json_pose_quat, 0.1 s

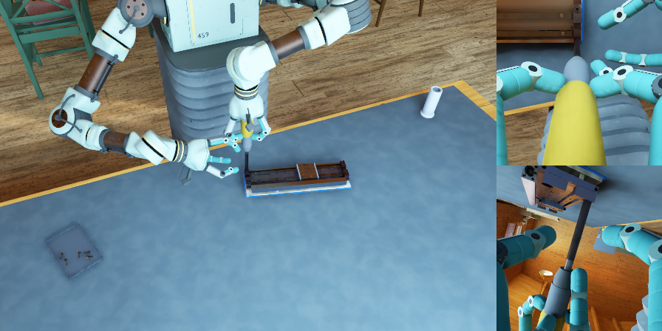R 401 -67 88, 8 89 -45, -97 18 17, 50, tips 0 -33 147, 29 16 146, -28 16 147. L 405 -25 170, -1 -1 -100, 26 -96 1, 25, tips 0 19 130, 21 -10 131, -19 -8 130. Base. Camera 1218 -331 986, -63 24 -73, 36 93 0
{"right": {"position": [0.401, -0.067, 0.088], "rotation": [0.350, -0.510, 0.683, 0.389], "gripper": 0.050, "thumb": [0.000, -0.033, 0.147], "index": [0.029, 0.016, 0.146], "middle": [-0.028, 0.016, 0.147]}, "left": {"position": [0.405, -0.025, 0.170], "rotation": [0.003, 0.991, 0.132, -0.006], "gripper": 0.025, "thumb": [0.000, 0.019, 0.130], "index": [0.021, -0.010, 0.131], "middle": [-0.019, -0.008, 0.130]}, "base": [0.000, 0.000, 0.000]}

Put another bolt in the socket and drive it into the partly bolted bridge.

{"right": {"position": [0.401, -0.068, 0.088]}, "left": {"position": [0.405, -0.024, 0.168], "rotation": [0.001, 0.991, 0.133, -0.004], "gripper": 0.011, "thumb": [0.000, 0.007, 0.122], "index": [0.002, 0.000, 0.119], "middle": [0.000, 0.000, 0.117]}}
